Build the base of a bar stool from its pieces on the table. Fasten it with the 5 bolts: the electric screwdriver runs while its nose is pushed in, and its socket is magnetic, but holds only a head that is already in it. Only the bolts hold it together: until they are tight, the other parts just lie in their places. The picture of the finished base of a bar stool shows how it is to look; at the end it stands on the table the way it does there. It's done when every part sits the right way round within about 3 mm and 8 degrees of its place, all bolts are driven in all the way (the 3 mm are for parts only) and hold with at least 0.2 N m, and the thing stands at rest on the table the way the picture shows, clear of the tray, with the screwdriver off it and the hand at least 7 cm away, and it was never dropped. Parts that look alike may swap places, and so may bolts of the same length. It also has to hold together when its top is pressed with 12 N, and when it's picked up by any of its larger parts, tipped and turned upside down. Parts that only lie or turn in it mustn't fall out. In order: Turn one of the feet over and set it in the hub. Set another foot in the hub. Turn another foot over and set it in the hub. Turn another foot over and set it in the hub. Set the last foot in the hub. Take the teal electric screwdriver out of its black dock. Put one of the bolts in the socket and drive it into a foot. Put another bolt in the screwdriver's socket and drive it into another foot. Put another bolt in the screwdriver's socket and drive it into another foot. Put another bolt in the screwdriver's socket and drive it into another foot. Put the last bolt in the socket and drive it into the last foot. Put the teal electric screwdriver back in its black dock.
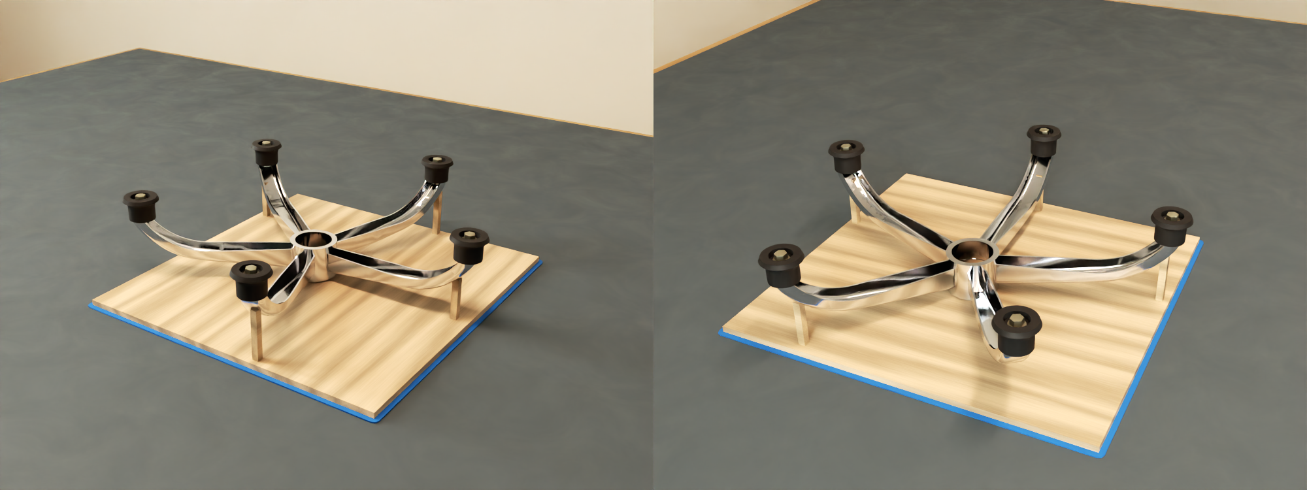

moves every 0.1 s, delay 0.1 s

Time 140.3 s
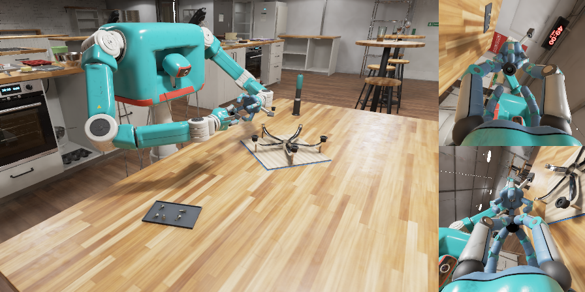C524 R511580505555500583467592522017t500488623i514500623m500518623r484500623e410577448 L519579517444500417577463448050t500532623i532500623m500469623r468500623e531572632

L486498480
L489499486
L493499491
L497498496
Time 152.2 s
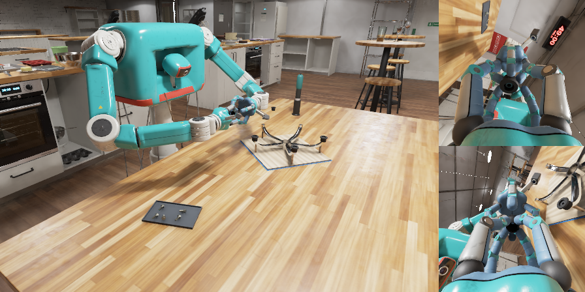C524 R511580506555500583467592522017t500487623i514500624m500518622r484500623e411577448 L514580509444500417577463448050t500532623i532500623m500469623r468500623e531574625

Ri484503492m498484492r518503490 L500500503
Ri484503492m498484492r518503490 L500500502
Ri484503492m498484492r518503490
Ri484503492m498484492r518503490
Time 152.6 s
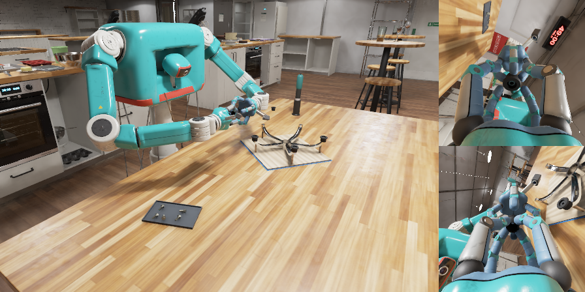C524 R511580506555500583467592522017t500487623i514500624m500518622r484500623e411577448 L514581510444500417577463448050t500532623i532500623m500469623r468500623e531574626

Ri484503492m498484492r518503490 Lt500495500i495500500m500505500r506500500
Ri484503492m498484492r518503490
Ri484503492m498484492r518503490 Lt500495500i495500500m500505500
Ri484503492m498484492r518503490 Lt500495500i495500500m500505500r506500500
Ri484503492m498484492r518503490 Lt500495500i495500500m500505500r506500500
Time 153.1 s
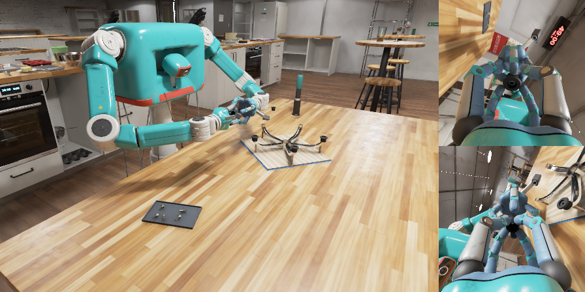C524 R511580506555500583467592522017t500487623i514500624m500518622r484500623e411577448 L514581510444500417577463448041t500527623i528500623m500473623r473500623e531574626

Ri484503492m498484492r518503490 Lt500495500i495500500m500505500r506500500
Ri484504492m498484492r518503490 Lt500495500i495500500m500506500r506500500
Ri484504492m498484492r518503490 Lt500495500i495500500m500506500r506500500
Ri484504492m498484492r518503490 Lt500495500i495500500m500506500r506500500
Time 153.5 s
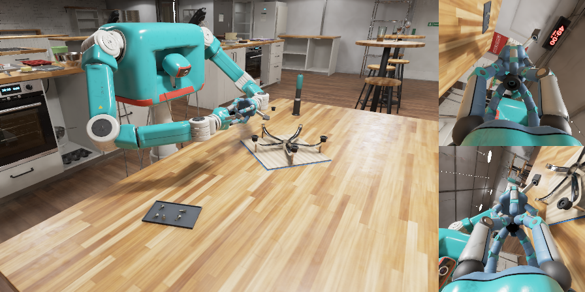C524 R511580506555500583467592522017t500487623i514500624m500518622r484500623e411577448 L514581510444500417577463448030t500521623i523500623m500478623r479500624e531574626

Ri484504491m498484492r518503490 Lt500495500i495500500m500506499r501500499
Ri484504491m498484492r518503490 Lt500499500i495500500m500501499
Ri484504492m498484492r518503490 Lt500501500i495500500
Ri484504492m498483492r518503490 Li494500500
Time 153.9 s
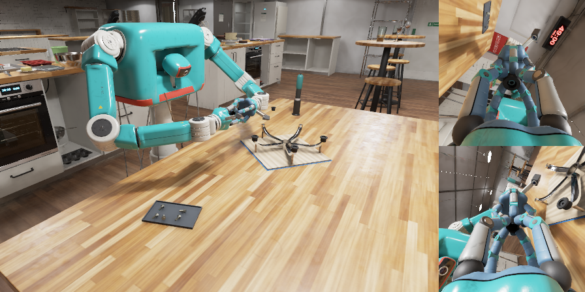C524 R511580506555500583467592522017t500487623i514500623m500518622r484500623e411577448 L514581510444500417577462448023t500517624i517500623m500481624r481500624e531574626

Ri484504492m498484492r518503490 Li494500500
Ri484504492m498483492r518504490 Lt500497499i497500499m500504499r503500499
Ri484504492m498483491r518504490 Lt500492497i492500495m500510496r510500496
Ri484504492m498483491r518504490 Lt500488495i486500491m500516493r516500493
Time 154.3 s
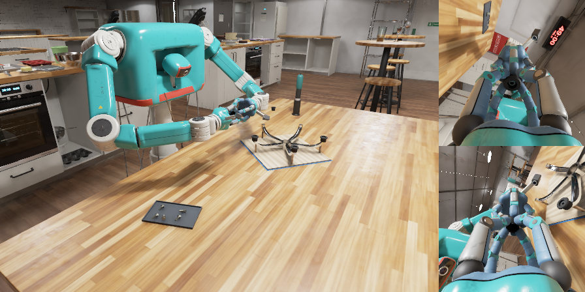C524 R511580506555500583467592522017t500487623i514500623m500518622r484500623e411577448 L514581510444500417577462448025t500518623i514500624m500481623r480500623e531574626

Ri484504492m498483491r518504490 Lt500488494i484500490m500517491r518500491
Ri484504492m498483491r518504490
Ri484504492m498483491r518503490 Lt500490495r516500492
Ri484504492m498483492r518503490
Ri484504492m498483492r518503490
Ri484504492m498483492r518503490
Ri484504492m498484492r518503490
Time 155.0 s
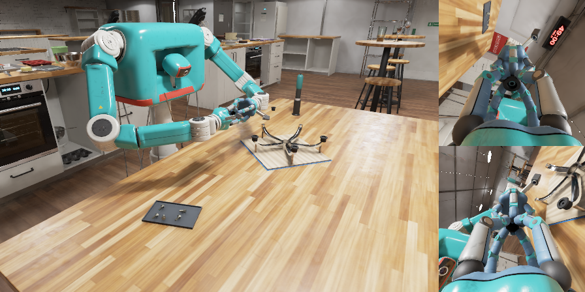C524 R511580507555500583467592522017t500487623i514500623m500518622r484500623e411577448 L514581510444500417577462449019t500515622i513500623m500483623r482500623e531574626

Ri484504492m498484492r518503490
Ri484504492m498484491r518503490
Ri484504492m498483491r518503490 Lm499516492
Ri484503492m498483491r518503490 Lm499516492
Ri484503492m498484492r518503490 Lm499516492
Ri484503492m498484492r518503490 Lm499516492
Ri484503492m498484492r518503490 Lm499516492
Ri484503492m498484492r518503490 Lm499516492
Ri484503492m498484492r518503490 Li485499492m499516492r516499492
Ri484503492m498484492r518503490 Li485499492m499516492r516499492
Ri484503492m498484491r518503490 Li485499492m499516492r516499492
Ri484503492m498484491r518503490 Li485499492m499516492r516499492
R499498500i484503492m498484492r518503490 Li485499492m499516492r516499492
Ri484503492m498484492r518503490 Li485499492m499516492r516499492
Ri484503492m498484492r518503490 Li485499492m499516492r516499492
Ri485503493m498484492r518503490 Li485499492m499516492r516499492
Ri485503492m498484491r518503490 Li485499492m499516492r516499492
Ri484503492m498484491r518503490 Li485499492m499516492r516499492
Ri484503492m498484491r518503490 Li485499492m499516492r516499492
Rt500510495i484503492m498484492r518503490 Li485499492m499516492r516499492
Ri485503492m498484492r518503490 Lt500491496i485499492m499516492r516499492
Ri485503492m498484492r518503490 Li485499492m499516492r516499492
Ri485503492m498484491r518503490 Li485499492m499516492r516499492
Ri485503492m498484491r518503490 Lt500491495i485499491m499516492r516499491
Ri485503492m498484491r518503490 Li485499491m499516492r516499491
Ri485503493m498484492r518503490 Li485499491m499516492r516499491
Ri485503493m498484492r518503490 Li485499492m499516492r516499492
Ri485503493m498484492r518503490 Li485499492m499516492r515499492
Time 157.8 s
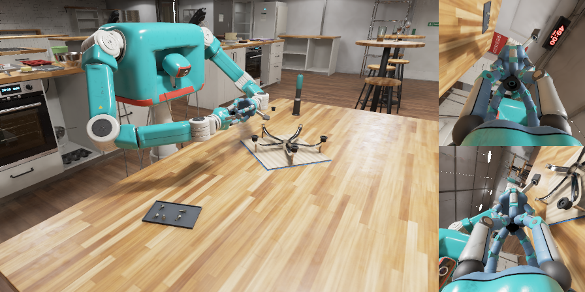C524 R511580507555500583467592522017t500487623i514500624m500518622r485500623e411577448 L514581510444500417577462448019t500515622i513500623m500483623r483500622e531574626

Ri484503492m498484491r518503490 Li485499492m499516492r515499492
Ri484503492m498484491r518503490 Lt500491496i485498492m499516492r516498492
Ri484503492m498484491r518503490 Li485498492m499516492r516498492
Ri484503492m498484491r518503490 Li485498492m499516492r516498492
Ri484503492m498484492r518503490 Li485498492m499516492r516498492
Ri484503492m498484492r518503490 Li485498492m499516492r516498492
Ri486503493m498485493r516502491 Li485498492m499516492r516498492
Rt500504498i493501497m499493497r508501497 Li485498492m499516492r516498492
Rt500499500i501500500m500501500r499500500 Li485498492m499516492r516498492
Rt500498500i502500500m500502500r498500500 Li485498492m499516492r516498492
Rt500497500i503500500m500503500r497500500 Li485498492m499516492r516498492
Rt500497500i504500500m500503500r497500500 Li485498491m499516492r516498492
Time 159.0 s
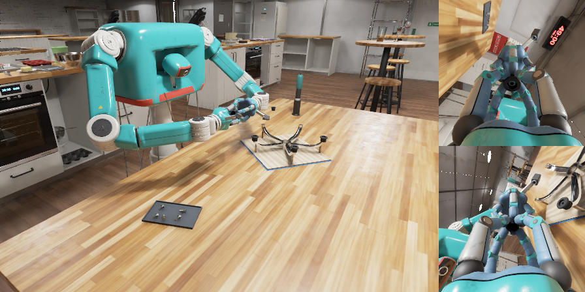C524 R511580507555500583467592522021t500485623i516500624m500519623r483500624e411577448 L514581510444500417577462448019t500515622i513500623m500483623r483500622e531574626

Rt500490499i511500499m500509500r492500499 Li485498491m499516492r516498492
Rt500485500i518500499m500514501r487500500 Lt500493496i485498491m499516492r516498492
Ri518500499m500511501 Li485498492m499516492r516498492
Ri509500500m500505500r492500500 Li485498492m499516492r516498492
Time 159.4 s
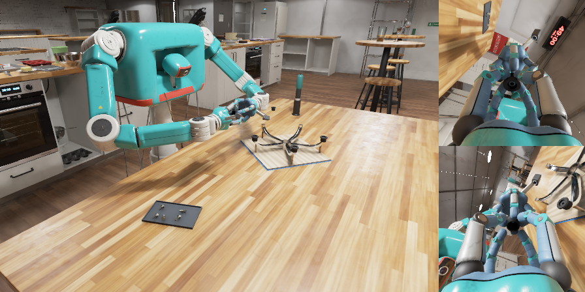C524 R511580506555500583467592522037t500476623i525500623m500527623r476500623e411577448 L514581510444500417577463448018t500514622i513500622m500483623r483500622e531574626

Ri501500500 Li485498492m499516492r516498492
Li485498492m499517492r516498492
Lt500494497i485498492m499517492r516498492
R498498497 Li485497492m499517491r516497492
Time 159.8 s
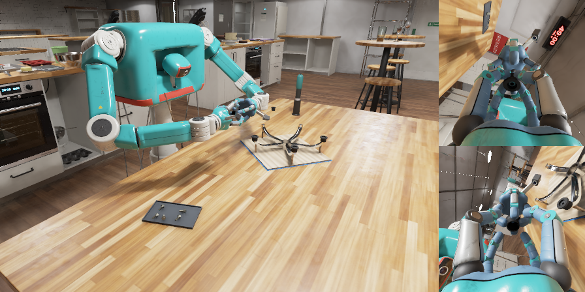C524 R511580506555500583467592522050t500468623i533500623m500531623r468500623e411577448 L514581510444500417577463448018t500514622i513500622m500483623r483500622e531574626

R495498493 Li485497492m499517491r516497492
R489499486 L500498503i485497492m499517491r516497492
R483500479t500502500i499500500m500499500r502500500 L502499506i485497492m499516491r516497492
R476500474499500501500t500511500i490500500m500490500r510500500 L505499515501500499500i485497492m499517491r516497491
